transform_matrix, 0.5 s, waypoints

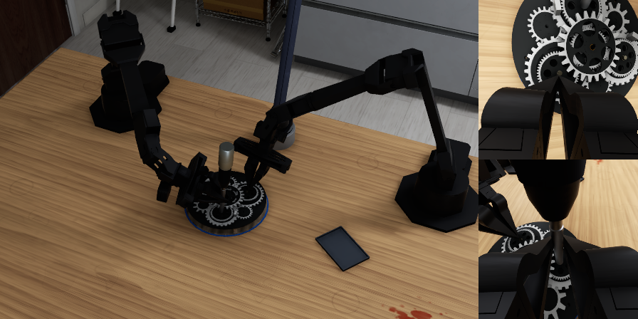R 345 -4 84, -21 79 -58, 97 22 -5, 11. L 241 24 43, 37 -16 -92, -4 -99 16, 0. Camera 1323 502 1231, -66 -31 -68, -41 91 -1
right matrix: -0.093 0.973 -0.209 0.345 0.577 0.224 0.786 -0.004 0.812 -0.047 -0.582 0.084; gripper: 0.011
left matrix: 0.930 -0.043 0.366 0.241 0.018 -0.986 -0.164 0.024 0.368 0.159 -0.916 0.043; gripper: 0.000

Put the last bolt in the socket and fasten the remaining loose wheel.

right matrix: -0.348 0.764 -0.543 0.344 0.476 0.643 0.600 -0.005 0.808 -0.050 -0.587 0.085; gripper: 0.000
left matrix: 0.930 -0.044 0.365 0.241 0.017 -0.986 -0.164 0.024 0.368 0.158 -0.916 0.043
